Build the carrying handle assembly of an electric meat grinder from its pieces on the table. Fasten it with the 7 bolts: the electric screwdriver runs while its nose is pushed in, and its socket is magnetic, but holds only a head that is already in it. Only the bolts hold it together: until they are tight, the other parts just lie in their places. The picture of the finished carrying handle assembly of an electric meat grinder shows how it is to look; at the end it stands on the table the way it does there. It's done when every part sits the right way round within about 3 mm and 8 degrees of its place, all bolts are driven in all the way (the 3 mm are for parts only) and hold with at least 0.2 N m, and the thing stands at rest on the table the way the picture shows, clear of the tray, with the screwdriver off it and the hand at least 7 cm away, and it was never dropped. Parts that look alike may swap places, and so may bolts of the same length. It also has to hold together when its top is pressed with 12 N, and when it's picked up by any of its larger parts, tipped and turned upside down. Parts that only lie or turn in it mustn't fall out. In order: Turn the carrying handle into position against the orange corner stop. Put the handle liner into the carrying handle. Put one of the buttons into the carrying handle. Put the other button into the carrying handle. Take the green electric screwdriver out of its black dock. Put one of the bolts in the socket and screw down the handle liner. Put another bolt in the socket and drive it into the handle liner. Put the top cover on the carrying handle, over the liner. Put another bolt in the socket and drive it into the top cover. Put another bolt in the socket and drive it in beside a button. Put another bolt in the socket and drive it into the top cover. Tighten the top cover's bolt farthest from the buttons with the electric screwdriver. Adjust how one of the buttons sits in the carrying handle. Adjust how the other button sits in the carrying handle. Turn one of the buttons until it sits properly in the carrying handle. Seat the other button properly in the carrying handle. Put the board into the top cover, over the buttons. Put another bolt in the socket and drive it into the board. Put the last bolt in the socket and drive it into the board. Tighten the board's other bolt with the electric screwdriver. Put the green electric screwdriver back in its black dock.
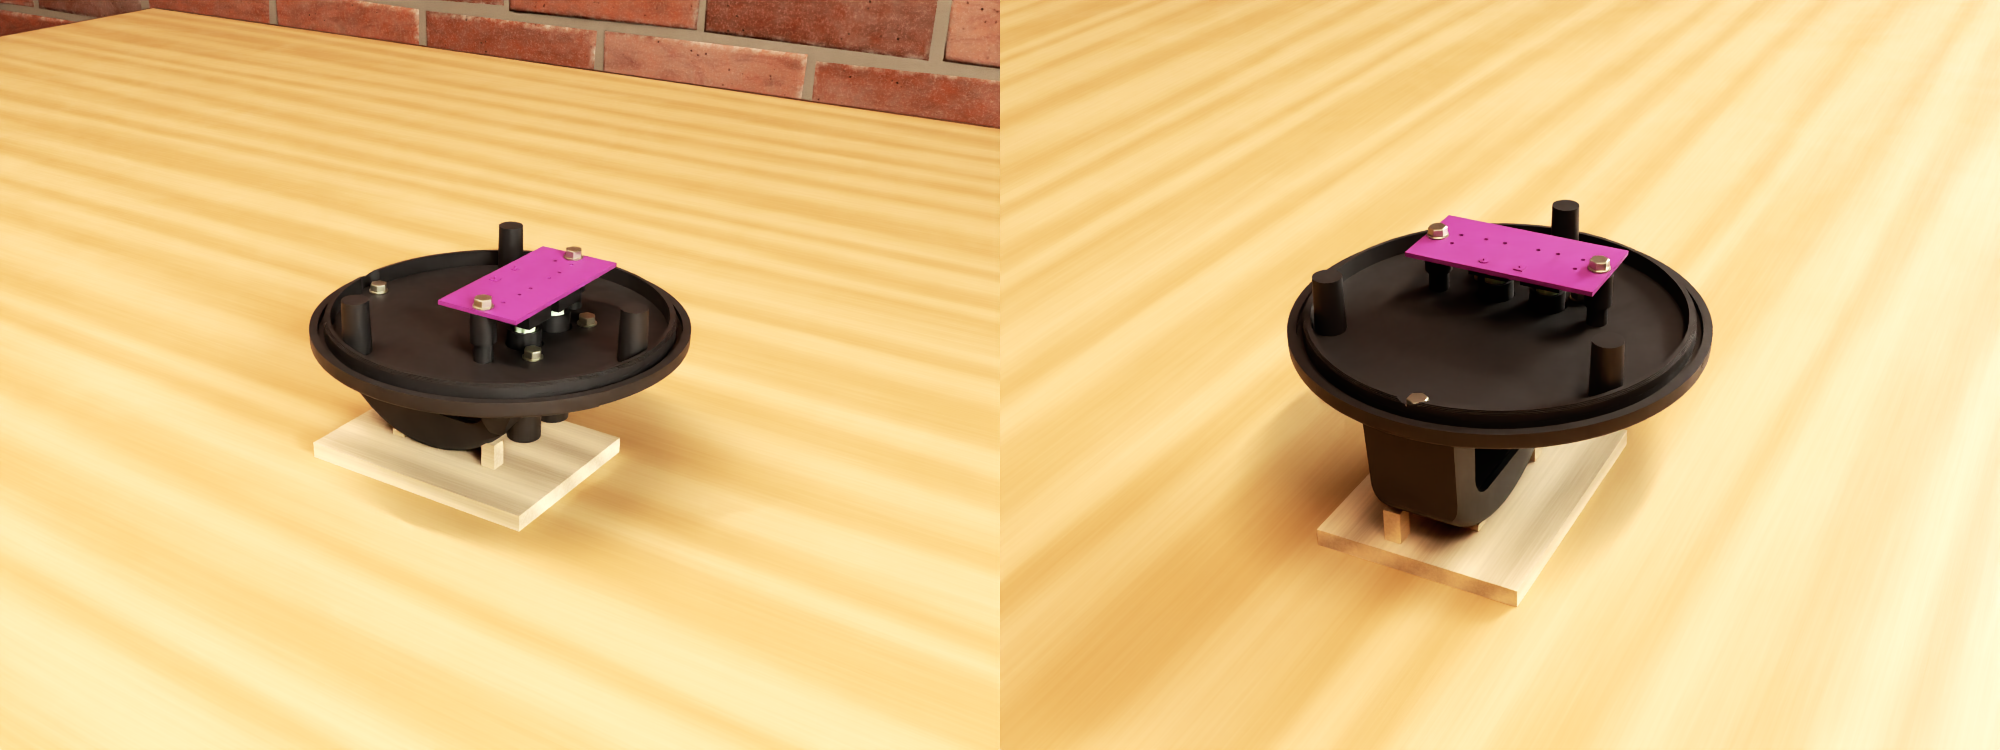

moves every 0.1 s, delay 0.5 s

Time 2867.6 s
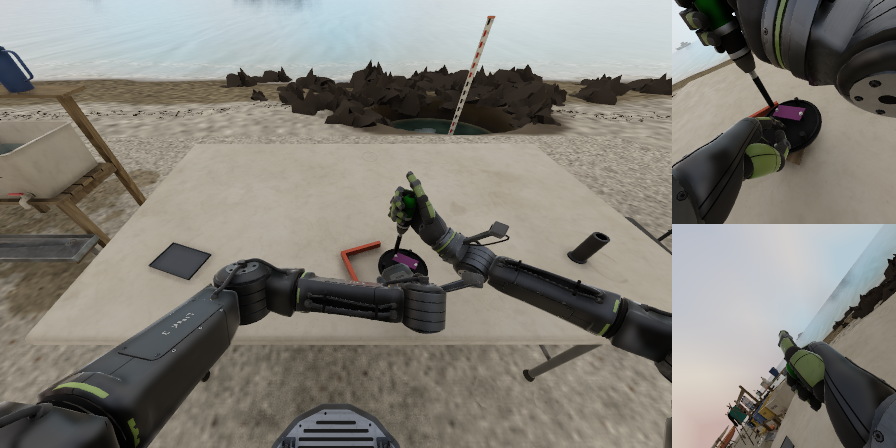C545 R526581347403478498503478598000t559598578i521545583m506534571r489529570l472544577e619581271 L542632323525597508526501403000t532422594i529390621m506460564r490462559l478462555e460592302 E500545

Rt496502500
Li499502501
hold
hold
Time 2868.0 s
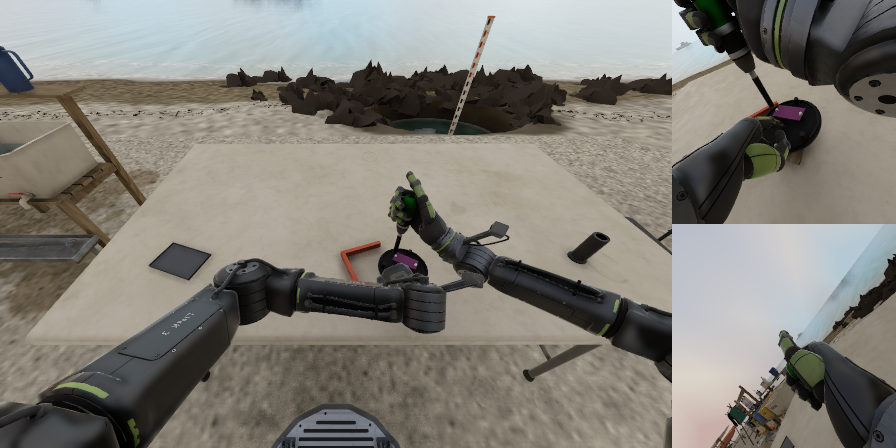C545 R526581347403478498503478598000t560597578i521545585m506532575r489529571l472544577e619581271 L542632323525597508526501403000t532422594i529390621m506460564r490462559l478462555e460592302 E500545

hold
Rr500506492
hold
hold
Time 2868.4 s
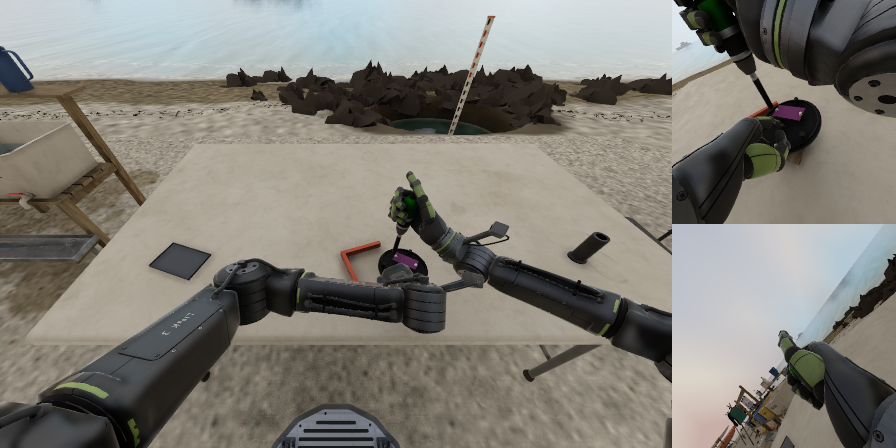C545 R526581347403478498503478598000t560597578i521544583m506531573r489527569l472544577e619581271 L542632323525597508526501403000t532422594i529390621m506460564r490462559l478462555e460592302 E500545

hold
hold
Rt496502500m499503493 Li500501501
hold
